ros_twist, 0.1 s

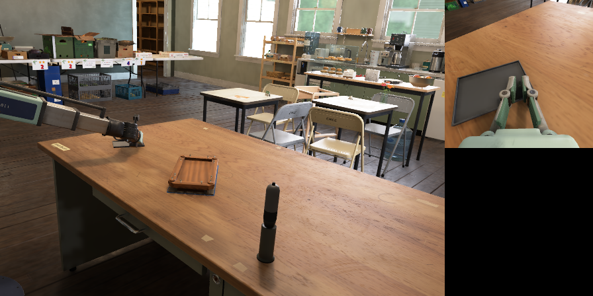R 811 14 21, 62 63 -47, 72 -70 0, 11. Base. Camera -148 -1502 578, 68 66 -31, 71 -70 6

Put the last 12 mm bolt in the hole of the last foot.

twist: {linear: {x: 0.006, y: -0.008, z: 0.021}, angular: {x: 0.00, y: 0.00, z: 0.00}}
gripper: {position: 0.011}
cmd_vel: {linear: {x: 0.000, y: 0.000}, angular: {z: 0.00}}
